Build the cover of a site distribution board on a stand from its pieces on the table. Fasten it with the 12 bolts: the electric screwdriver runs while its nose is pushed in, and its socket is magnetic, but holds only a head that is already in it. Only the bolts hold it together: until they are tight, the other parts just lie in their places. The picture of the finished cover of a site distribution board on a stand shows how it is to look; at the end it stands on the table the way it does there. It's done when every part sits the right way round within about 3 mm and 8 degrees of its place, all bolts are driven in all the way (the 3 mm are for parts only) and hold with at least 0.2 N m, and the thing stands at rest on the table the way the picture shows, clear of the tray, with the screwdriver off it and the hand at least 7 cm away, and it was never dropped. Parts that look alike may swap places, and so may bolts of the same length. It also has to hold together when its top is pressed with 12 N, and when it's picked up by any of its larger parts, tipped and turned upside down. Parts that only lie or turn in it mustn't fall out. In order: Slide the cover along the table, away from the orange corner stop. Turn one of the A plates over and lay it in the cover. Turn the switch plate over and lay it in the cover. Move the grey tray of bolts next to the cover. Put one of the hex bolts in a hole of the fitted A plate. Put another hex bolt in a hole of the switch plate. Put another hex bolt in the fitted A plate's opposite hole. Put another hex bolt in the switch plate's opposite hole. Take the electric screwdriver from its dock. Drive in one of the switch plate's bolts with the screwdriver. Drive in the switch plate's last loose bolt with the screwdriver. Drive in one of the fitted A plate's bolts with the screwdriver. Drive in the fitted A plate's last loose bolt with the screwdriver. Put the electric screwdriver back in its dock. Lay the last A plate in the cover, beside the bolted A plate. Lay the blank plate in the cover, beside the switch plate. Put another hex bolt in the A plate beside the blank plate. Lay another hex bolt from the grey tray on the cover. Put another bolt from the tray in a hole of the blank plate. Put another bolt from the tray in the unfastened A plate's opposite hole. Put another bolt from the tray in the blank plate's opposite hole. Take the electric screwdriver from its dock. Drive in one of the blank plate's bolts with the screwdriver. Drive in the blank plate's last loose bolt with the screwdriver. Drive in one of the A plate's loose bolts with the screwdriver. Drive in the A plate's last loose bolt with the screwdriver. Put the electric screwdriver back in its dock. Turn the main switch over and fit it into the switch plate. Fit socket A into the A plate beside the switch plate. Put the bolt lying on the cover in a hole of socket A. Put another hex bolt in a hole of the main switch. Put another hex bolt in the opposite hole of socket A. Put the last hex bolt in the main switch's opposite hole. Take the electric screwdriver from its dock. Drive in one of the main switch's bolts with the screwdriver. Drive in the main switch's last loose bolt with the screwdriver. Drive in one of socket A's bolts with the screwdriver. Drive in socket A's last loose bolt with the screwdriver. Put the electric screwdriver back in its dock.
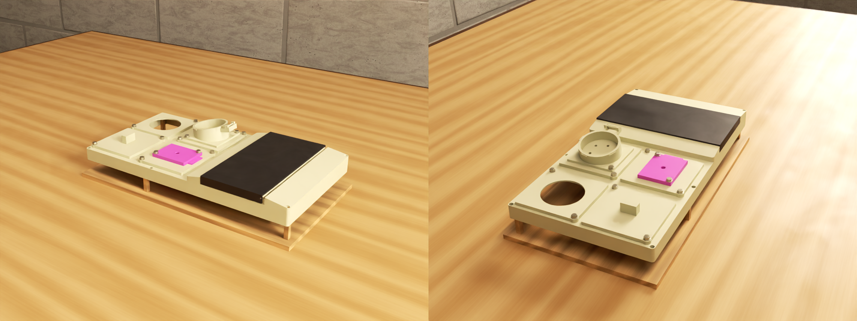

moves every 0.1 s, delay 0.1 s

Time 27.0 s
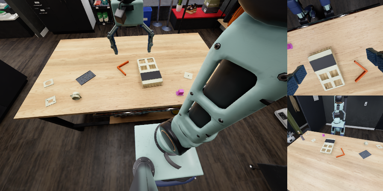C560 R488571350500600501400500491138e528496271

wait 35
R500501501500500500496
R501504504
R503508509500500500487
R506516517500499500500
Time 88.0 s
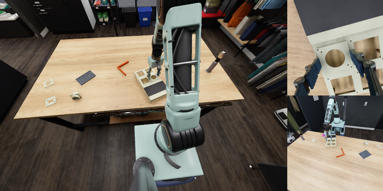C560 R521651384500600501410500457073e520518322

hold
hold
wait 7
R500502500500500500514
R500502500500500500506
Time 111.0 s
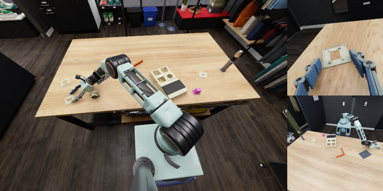C560 R364662341422543455450501587073e473576331

hold
hold
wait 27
R500497500
R501493500
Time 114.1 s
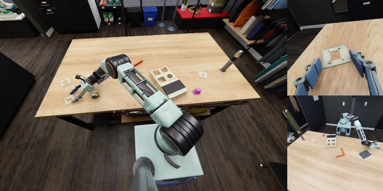C560 R364662341422543455450501587073e473576331

R504487500500499499500
R508482500501497498500
R518477500502494497500
R529476499503490496500
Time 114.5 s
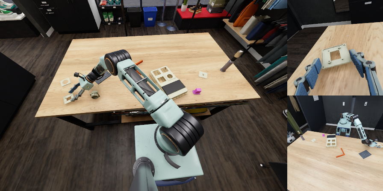C560 R367656341424545453448501585073e474571331

R537476500504488495500
R541476501504487494500
R543476501504486494500
R543477501505486494500
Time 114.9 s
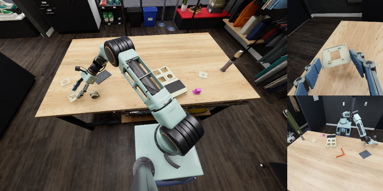C560 R380647341434552446437500577073e479557331

R542477501505486494500
R543477503505486494500
R544481507505486495500
R545484510506486495500
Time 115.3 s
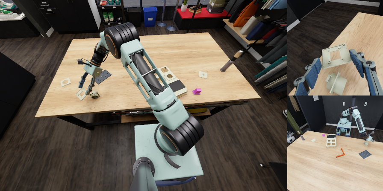C560 R401635342452562439421500562073e484546328

R546486512506486495500e506487496
R546487512506486496500
R544487512507486496500
R545487513507486496500
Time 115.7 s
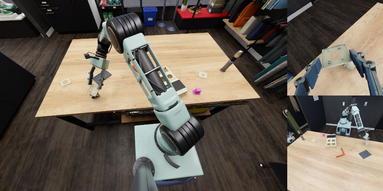C560 R421630347468571437411500545073e487540327

R545487514507486496500
R546490518507486497500
R545494521507485497500
R543498523508485498500
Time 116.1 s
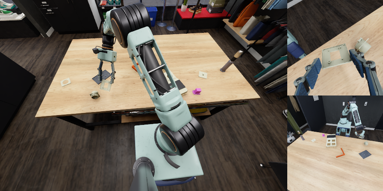C560 R438625353482578440404500528073e492534326

R542500524508485498500
R541501524508486499500
R540501525509486499500
R540500525509486499500
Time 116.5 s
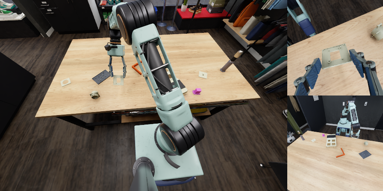C560 R457625363496585447400499507073e496533327

R539501527509485500500
R538502530509485500500
R537501532509484501500
R535500532510484502500
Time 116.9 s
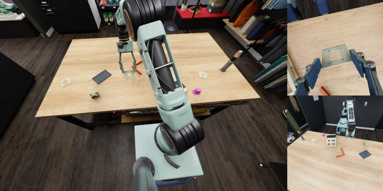C560 R476625377507592461402499482073e501530327

R534500533510484503500
R532500534510483503500
R530500536511481504500
R528499537511479506500
